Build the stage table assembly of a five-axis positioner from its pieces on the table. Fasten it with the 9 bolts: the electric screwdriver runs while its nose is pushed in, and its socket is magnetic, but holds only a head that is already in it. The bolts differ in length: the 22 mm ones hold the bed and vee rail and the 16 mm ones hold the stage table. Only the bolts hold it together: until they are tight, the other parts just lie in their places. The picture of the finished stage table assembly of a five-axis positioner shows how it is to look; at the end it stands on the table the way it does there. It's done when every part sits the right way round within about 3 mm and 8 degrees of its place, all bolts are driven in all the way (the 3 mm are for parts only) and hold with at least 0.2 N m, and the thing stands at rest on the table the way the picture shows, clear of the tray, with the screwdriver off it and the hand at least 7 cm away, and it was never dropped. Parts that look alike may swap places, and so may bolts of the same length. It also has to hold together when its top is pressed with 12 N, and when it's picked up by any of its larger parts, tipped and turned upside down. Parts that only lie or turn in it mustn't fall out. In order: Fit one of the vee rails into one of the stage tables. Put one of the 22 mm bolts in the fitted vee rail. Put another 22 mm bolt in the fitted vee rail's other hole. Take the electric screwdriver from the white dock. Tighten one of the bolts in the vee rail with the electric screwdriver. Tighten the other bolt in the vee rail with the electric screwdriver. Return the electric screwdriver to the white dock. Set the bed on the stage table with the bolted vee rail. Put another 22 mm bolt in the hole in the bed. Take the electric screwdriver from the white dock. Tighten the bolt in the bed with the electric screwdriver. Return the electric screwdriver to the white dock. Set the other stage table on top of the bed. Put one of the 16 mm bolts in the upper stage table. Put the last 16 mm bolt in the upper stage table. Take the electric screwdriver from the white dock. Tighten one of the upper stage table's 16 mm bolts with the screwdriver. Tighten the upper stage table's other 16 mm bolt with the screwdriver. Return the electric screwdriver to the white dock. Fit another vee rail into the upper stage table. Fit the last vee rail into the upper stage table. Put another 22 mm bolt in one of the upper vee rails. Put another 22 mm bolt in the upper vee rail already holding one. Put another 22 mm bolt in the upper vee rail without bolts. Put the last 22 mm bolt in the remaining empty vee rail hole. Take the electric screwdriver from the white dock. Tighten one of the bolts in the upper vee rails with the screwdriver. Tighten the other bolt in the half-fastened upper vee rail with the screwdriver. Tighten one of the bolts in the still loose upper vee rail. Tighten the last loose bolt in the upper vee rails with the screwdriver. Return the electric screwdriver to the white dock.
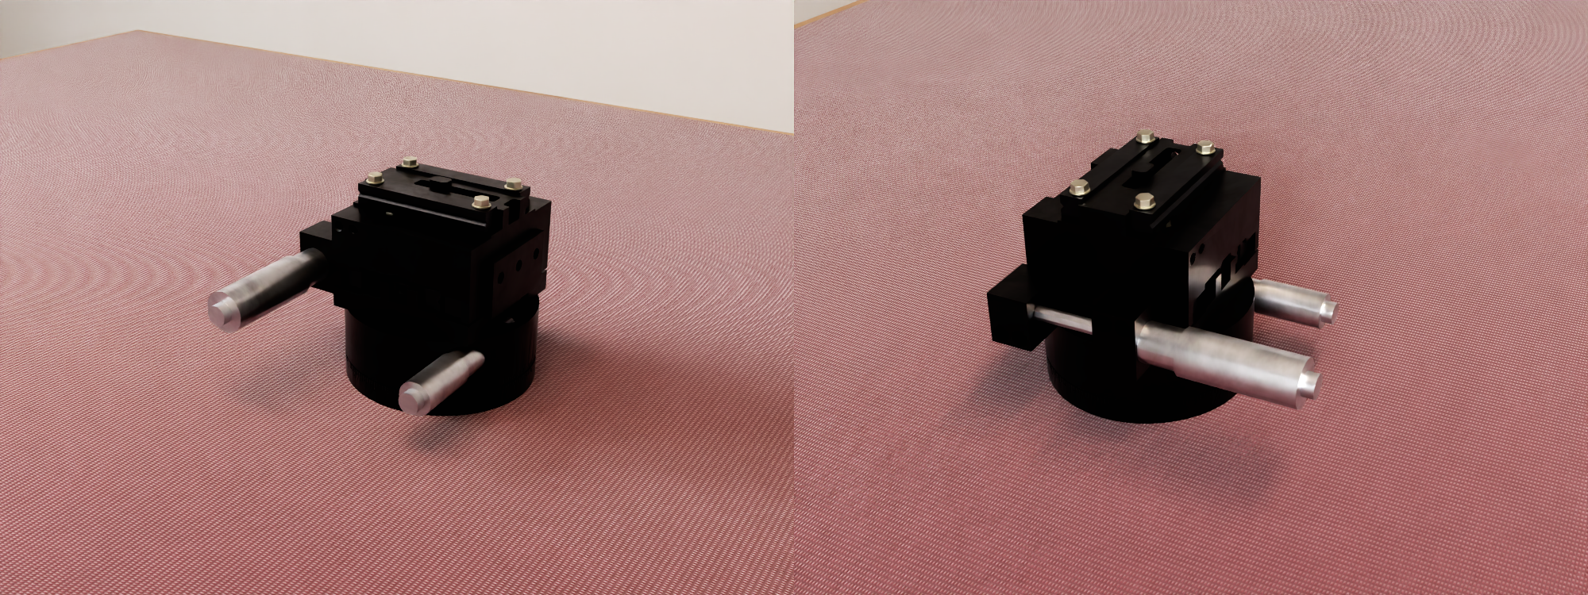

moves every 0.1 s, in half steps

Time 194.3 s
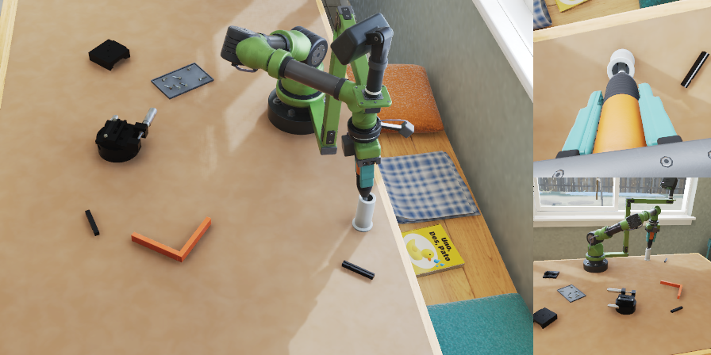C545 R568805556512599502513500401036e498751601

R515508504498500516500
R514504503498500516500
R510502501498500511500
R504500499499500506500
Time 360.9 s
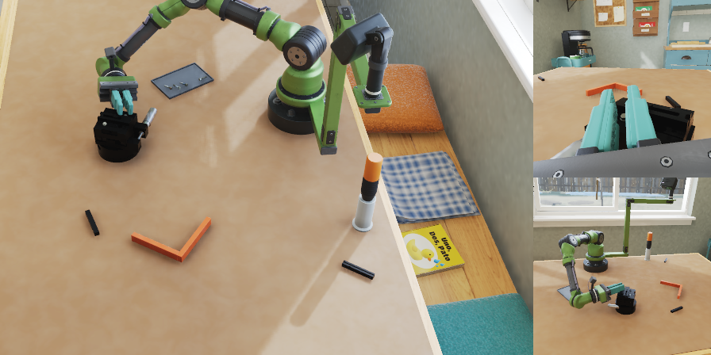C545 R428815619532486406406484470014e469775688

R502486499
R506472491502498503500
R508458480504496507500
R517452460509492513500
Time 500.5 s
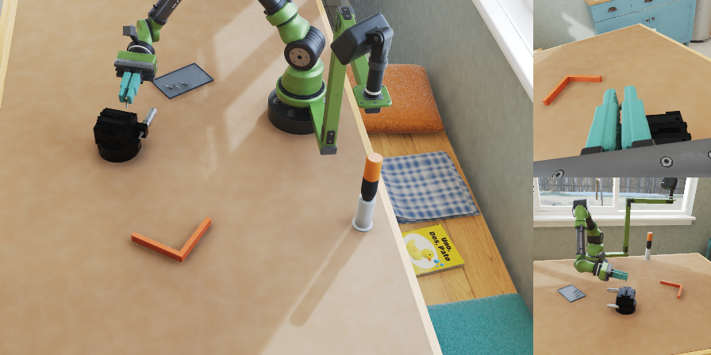C545 R429803613486518403401498514008e488732671

R492526462487494509500
R498524482493496504500
R501518494
R500512500
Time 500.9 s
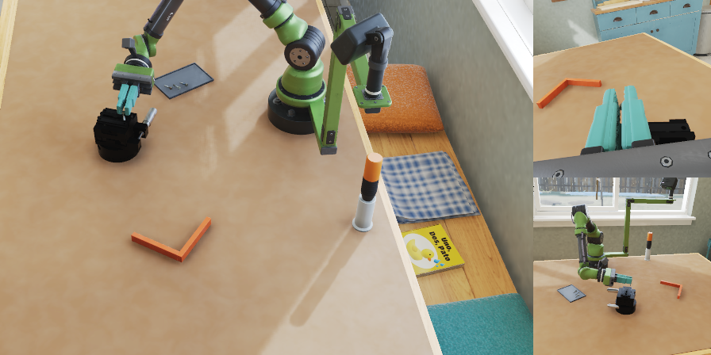C545 R428807609487513402401495512008e482738672

R500508500
R500506500
R500506500
hold
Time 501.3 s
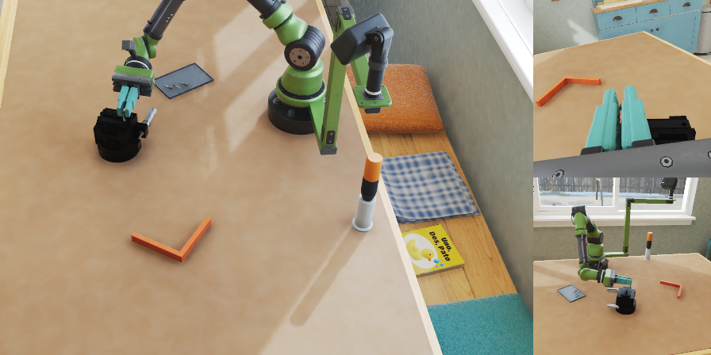C545 R428809609487513402401495512008e481739673

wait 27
R502502499
R502504499
R500506500
hold
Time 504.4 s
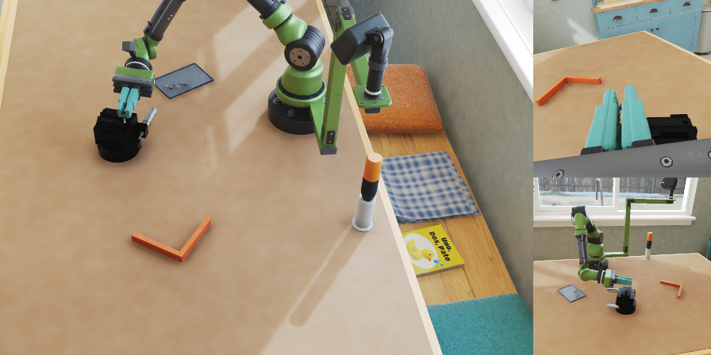C545 R428809609487513402401495512008e481739673

R500504500
hold
R500504500
hold
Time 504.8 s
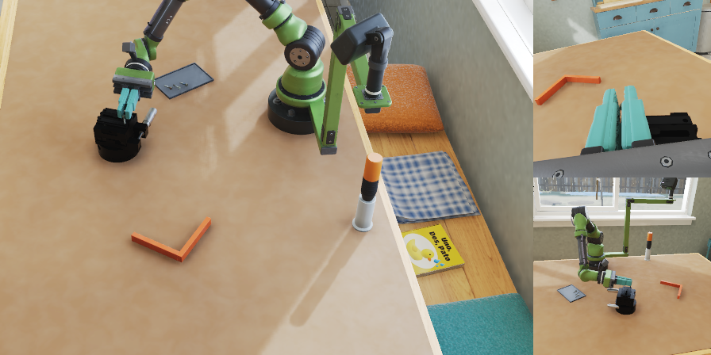C545 R428810609487513402401495512008e481740673

R500502500
R499502498
R499504498
R500506500
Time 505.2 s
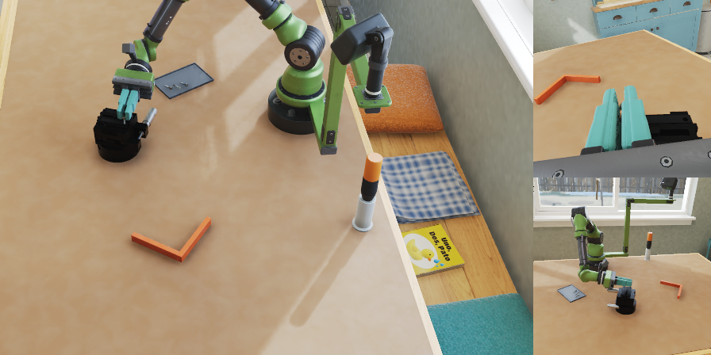C545 R428811609487513402401495512008e480740673

R500508500
R498510501
R500510500
R500508500
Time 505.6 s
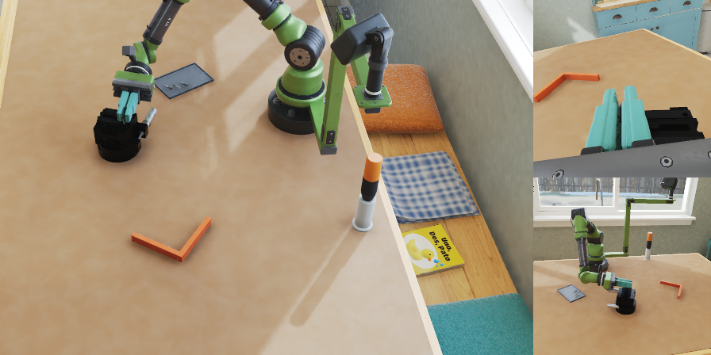C545 R428813609487513402401495512008e479741673

hold
hold
hold
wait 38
R500500500500502500515
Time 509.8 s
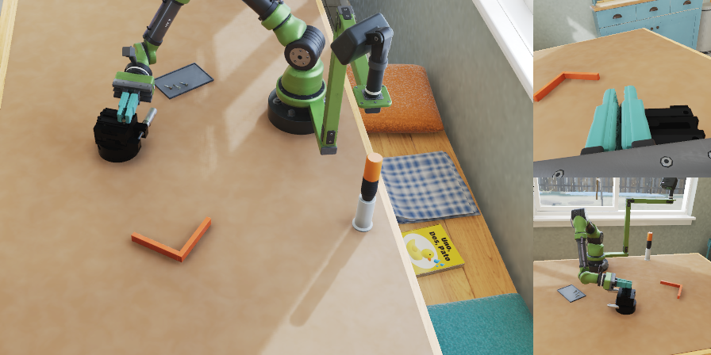C545 R428813609487513402401495512008e479742673

R500500500500502500505
hold
hold
hold
hold
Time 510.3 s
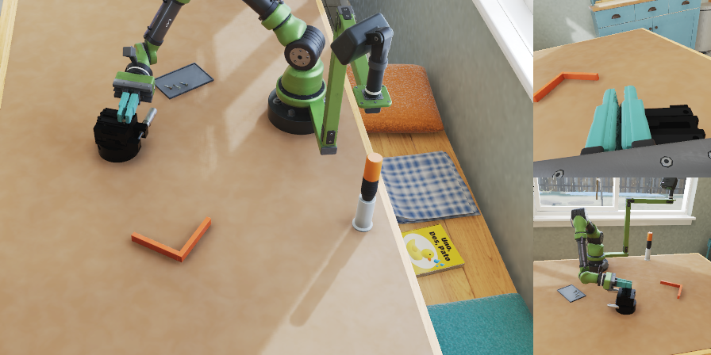C545 R428813609486513402401495513009e479741673

hold
hold
hold
R500494500
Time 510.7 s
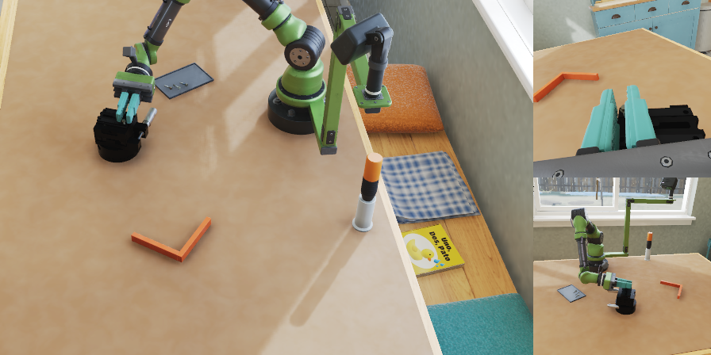C545 R428813609486513402401495513013e479741673

R501488502500498500500
R505480511506496501500
R508476523512494504500
R516476545527490508500
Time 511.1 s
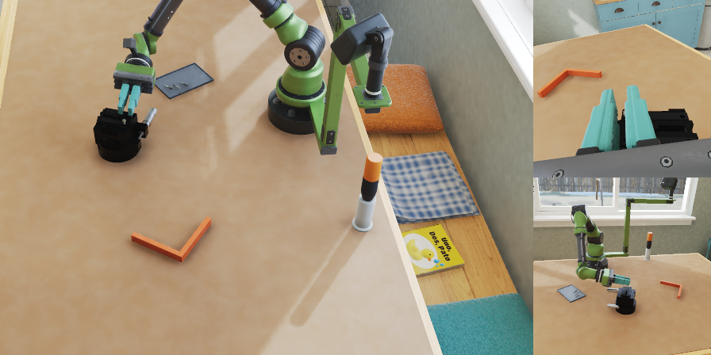C545 R429809613490520403401493509013e482737673

R522482565539482512500
R528494582549476515500
R531504593554472517500
R534510598554468517500
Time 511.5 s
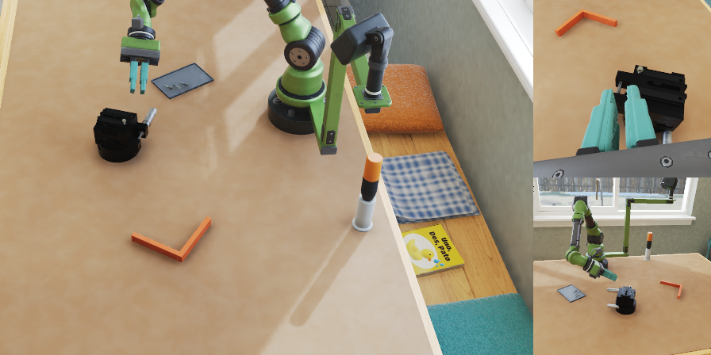C545 R436808631502554416403482486013e493728671

R537514598553466515500
R537520598552466516500
R537526595551464514500
R541534593549464513500
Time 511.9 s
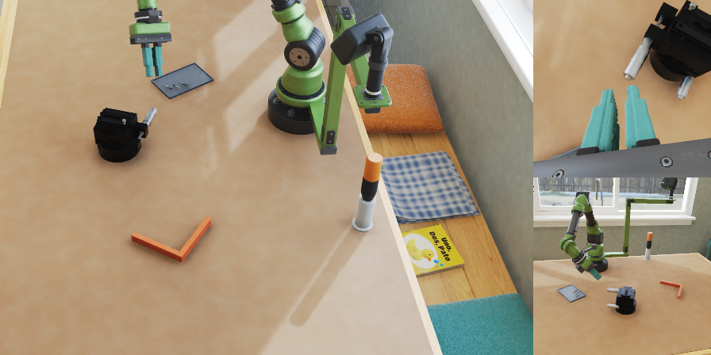C545 R444812652512582443412482456013e499723669

R542540588547464512500
R542550580543466510500
R538560575540468509500
R533568564533472507500
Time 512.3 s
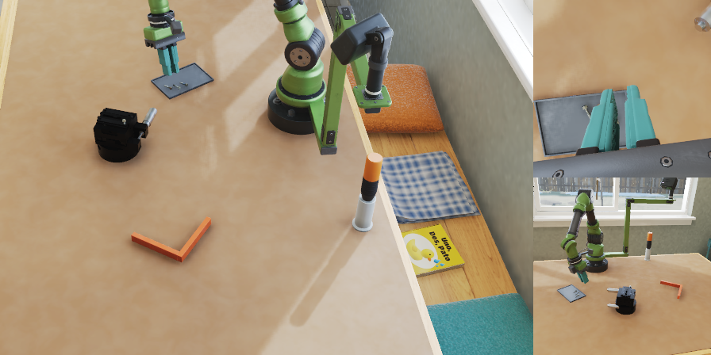C545 R452822667515594471425492434013e503721666

R526574550525478505500
R518568531517486503500
R514554517508494502500
R507534507504498499500
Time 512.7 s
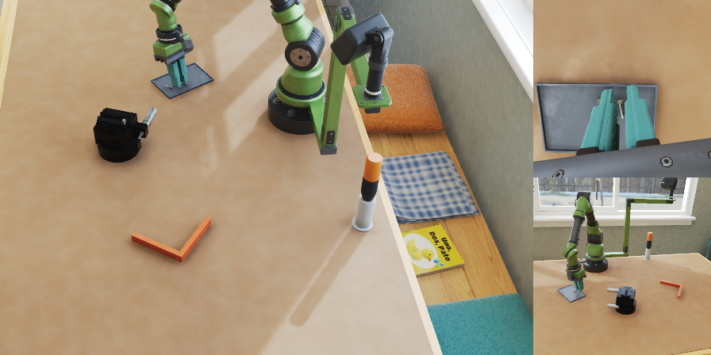C545 R456837675516598486433500425013e498723667

R502520503
hold
R500502500
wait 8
R501502502
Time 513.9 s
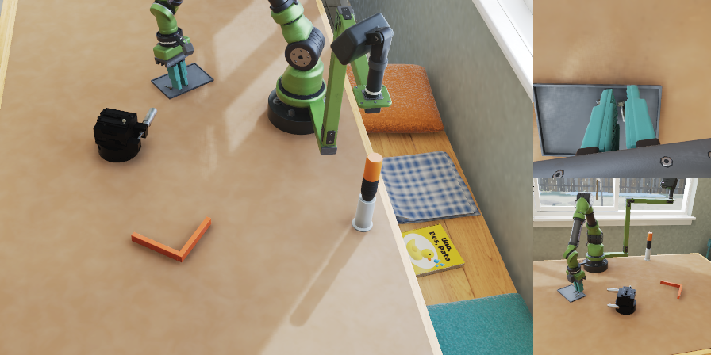C545 R456839675516598486434500425013e497724667

hold
R502506503
R502512503
R502514503
